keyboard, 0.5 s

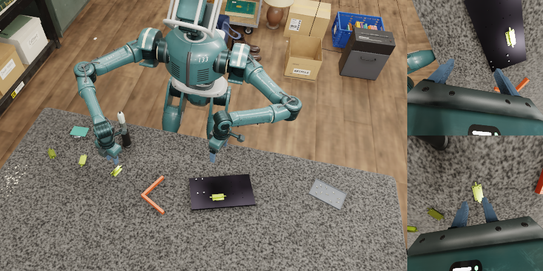R -367 1271 852, 0 100 0, 85 0 -53, 32. L 102 1189 847, 0 100 0, -53 0 -85, 92. Base. Camera 1359, 3 79 62, 100 -3 0

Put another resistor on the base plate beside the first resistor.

R> d4 f25 s5
